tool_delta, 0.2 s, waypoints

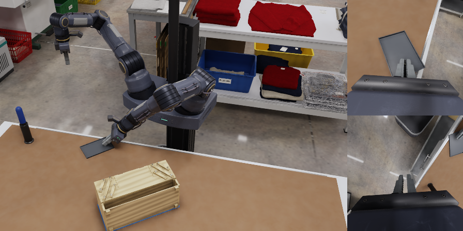R -540 875 1565, 0 100 0, 31 0 -95, 10. L -326 1167 1262, -70 71 -5, -9 -1 100, 6. Base. Camera 1186, 1 62 79, 100 -2 0

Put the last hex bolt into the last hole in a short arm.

R500500500 L501500499500500500494 B500500500
